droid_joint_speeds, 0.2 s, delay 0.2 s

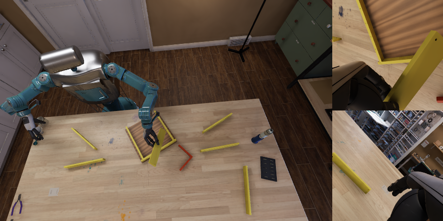R joints 81 60 -34 135 70 -101 53, 470 -248 258, 8 2 -100, 99 12 8, 96, tips 15 -12 123, 21 106 124, 4 106 125. L joints 70 56 -28 86 60 -82 -107, 654 478 202, 73 50 -46, -5 72 69, 5, tips 15 -35 124, 21 -55 126, 5 -56 125. Torso joints 188. Base. Camera 917 564 1157, -46 1 -89, 13 99 -6

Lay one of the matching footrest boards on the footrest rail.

[0.00, 0.00, 0.00, 0.00, 0.00, 0.00, 0.00, 0.00, 0.000, 0.000, 0.000, 0.000, 0.000, 0.000, 0.000, 0.000, 0.000, -0.26, 0.15, -0.06, 0.16, 0.05, 0.20, -0.49, 1.00, 0.000, 0.000, 0.000, 0.000, 0.000, 0.000, 0.000, 0.000, 0.000, 0.000, 0.000, 0.000, 0.00]
